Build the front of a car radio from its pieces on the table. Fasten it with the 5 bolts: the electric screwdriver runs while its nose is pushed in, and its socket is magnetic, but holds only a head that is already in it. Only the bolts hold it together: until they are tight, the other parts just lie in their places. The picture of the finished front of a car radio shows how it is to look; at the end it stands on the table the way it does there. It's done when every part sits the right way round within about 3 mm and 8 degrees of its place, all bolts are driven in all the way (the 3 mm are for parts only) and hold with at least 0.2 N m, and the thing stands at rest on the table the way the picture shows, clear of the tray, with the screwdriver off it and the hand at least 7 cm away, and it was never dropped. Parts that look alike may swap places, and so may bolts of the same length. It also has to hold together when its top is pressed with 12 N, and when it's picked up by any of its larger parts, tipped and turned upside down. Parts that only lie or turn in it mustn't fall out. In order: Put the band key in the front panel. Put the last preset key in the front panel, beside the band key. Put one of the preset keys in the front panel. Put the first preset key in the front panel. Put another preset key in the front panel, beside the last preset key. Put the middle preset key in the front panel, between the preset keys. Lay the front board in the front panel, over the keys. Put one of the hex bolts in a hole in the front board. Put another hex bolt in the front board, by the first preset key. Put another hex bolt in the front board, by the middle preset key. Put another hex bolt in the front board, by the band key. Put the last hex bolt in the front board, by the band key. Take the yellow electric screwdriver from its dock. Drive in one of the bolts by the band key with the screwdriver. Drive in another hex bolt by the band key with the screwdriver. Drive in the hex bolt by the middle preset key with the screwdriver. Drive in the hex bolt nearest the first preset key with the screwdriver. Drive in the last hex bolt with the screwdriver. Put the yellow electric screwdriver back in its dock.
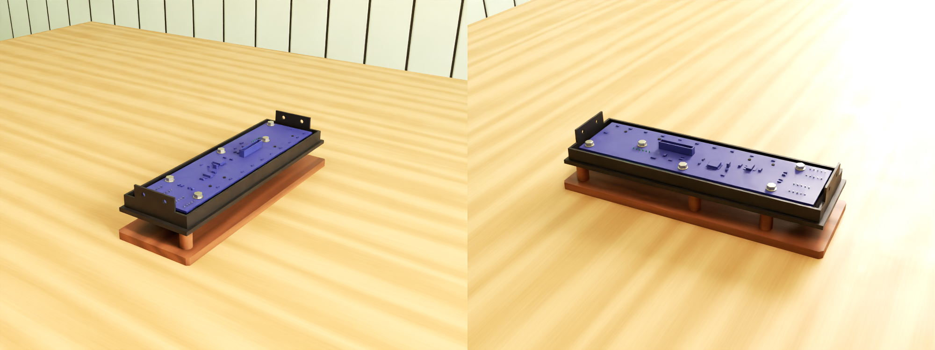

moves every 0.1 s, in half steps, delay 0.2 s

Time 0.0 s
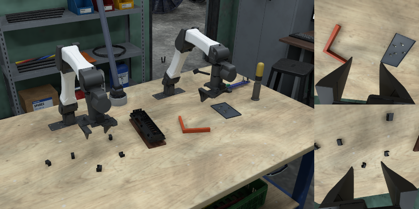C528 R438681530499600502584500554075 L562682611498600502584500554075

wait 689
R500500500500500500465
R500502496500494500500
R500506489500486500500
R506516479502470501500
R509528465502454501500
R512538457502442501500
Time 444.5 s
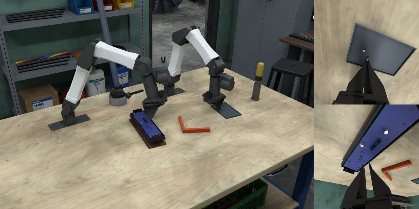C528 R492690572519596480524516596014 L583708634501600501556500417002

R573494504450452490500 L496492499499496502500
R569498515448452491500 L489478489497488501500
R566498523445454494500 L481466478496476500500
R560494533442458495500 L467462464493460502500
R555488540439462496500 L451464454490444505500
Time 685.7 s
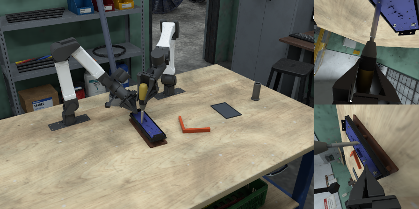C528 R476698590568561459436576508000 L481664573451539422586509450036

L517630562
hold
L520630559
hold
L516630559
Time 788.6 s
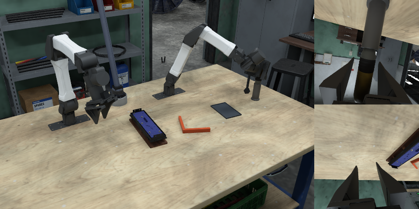C528 R439677547524596488550499586050 L643675669570535562434499575066

L461474462499500502500
L454464457
L455460462
L462466471
L472474477
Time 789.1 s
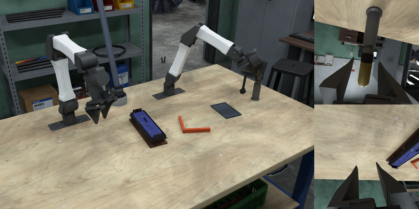C528 R439677547524596488550499586050 L635672661569537562434498575066

L482484485
L489490489
hold
hold
hold
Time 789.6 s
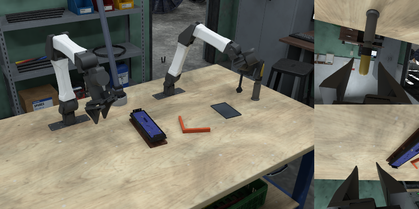C528 R439677547524596488550499586050 L630669657569537562434498575066

hold
hold
hold
hold
hold
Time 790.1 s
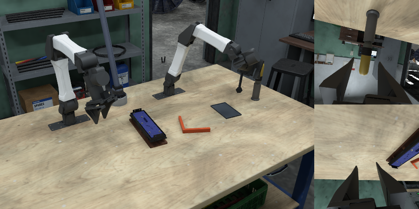C528 R439677547524596488550499586050 L630669657569537562434498575066

hold
hold
hold
hold
hold
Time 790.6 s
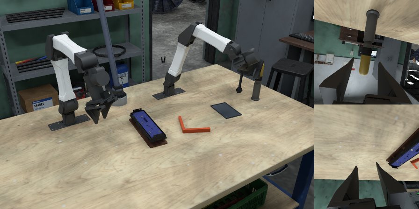C528 R439677547524596488550499586050 L630669657569537562434498575066

done
